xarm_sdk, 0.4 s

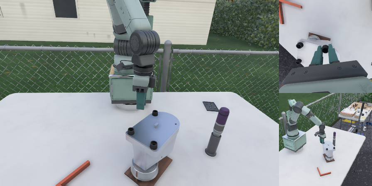R 418 20 245, 0 0 -100, -96 29 0, 22. Camera 923 -43 551, -89 10 -45, 9 100 4
arm.set_servo_cartesian([417.9, 19.6, 245.3, 179.9, -0.2, -106.6])
arm.set_gripper_position(197)

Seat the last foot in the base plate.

arm.set_servo_cartesian([457.9, 108.5, 250.8, 180.4, -0.3, -106.6])
arm.set_gripper_position(0)
